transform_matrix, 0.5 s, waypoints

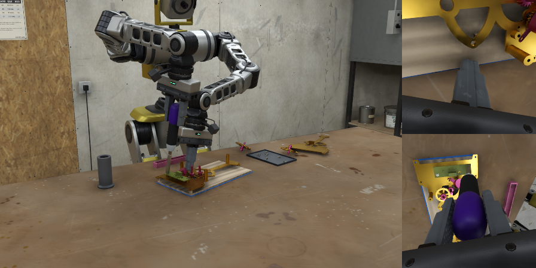R 540 -236 198, -19 -6 -98, -87 -45 19, 34. L 456 -149 19, 7 -21 -98, -1 -98 21, 0. Base. Camera 1568 -702 450, -85 46 -25, 47 88 -1
right matrix: 0.454 -0.871 -0.188 0.540 -0.891 -0.451 -0.059 -0.236 -0.033 0.195 -0.980 0.198; gripper: 0.034
left matrix: 0.997 -0.011 0.075 0.456 0.005 -0.978 -0.209 -0.149 0.075 0.208 -0.975 0.019; gripper: 0.000
base: 0.000 0.000 0.000

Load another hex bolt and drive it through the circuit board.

right matrix: 0.451 -0.870 -0.199 0.544 -0.892 -0.448 -0.064 -0.237 -0.034 0.206 -0.978 0.195; gripper: 0.025
left matrix: 0.998 -0.006 0.063 0.456 0.007 -0.980 -0.198 -0.145 0.063 0.198 -0.978 0.000
